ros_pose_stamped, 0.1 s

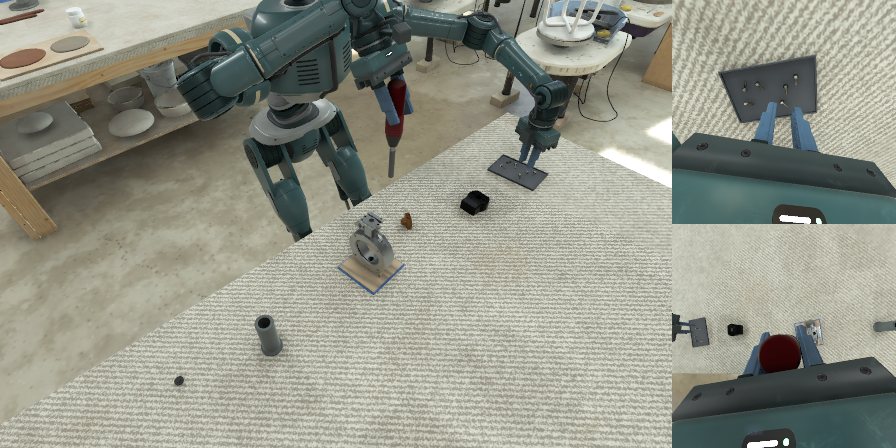R 500 -110 406, 48 8 -87, 16 -99 0, 35. L 554 381 62, -1 0 -100, 96 -27 -1, 22. Base. Camera 973 -618 836, -56 40 -73, 63 78 -5
right_pose: {position: {x: 0.5000, y: -0.1098, z: 0.4057}, orientation: {x: -0.964, y: -0.080, z: -0.253, w: 0.020}}
right_gripper: {position: 0.0349}
left_pose: {position: {x: 0.5536, y: 0.3814, z: 0.0622}, orientation: {x: -0.795, y: -0.606, z: 0.002, w: 0.002}}
left_gripper: {position: 0.0217}
base: {forward: 0.0000, left: 0.0000, turn_left: 0.000}

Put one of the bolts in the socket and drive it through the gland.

right_pose: {position: {x: 0.4995, y: -0.1097, z: 0.4068}, orientation: {x: -0.964, y: -0.080, z: -0.253, w: 0.020}}
right_gripper: {position: 0.0005}
left_pose: {position: {x: 0.5551, y: 0.3767, z: 0.0572}, orientation: {x: -0.703, y: -0.711, z: 0.002, w: 0.002}}
left_gripper: {position: 0.0187}
base: {forward: 0.0000, left: -0.0001, turn_left: 0.000}
